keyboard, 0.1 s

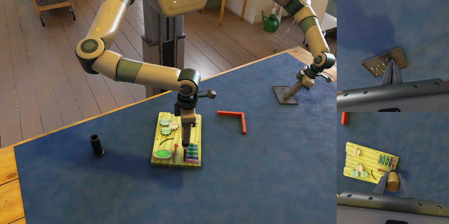R 64 799 695, 1 100 -1, 4 -1 -100, 35. L 630 958 1110, -34 93 10, -28 0 -96, 2. Base. Camera 1736, 0 69 72, 100 0 0

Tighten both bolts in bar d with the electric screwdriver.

R> f1 x34 L> x2
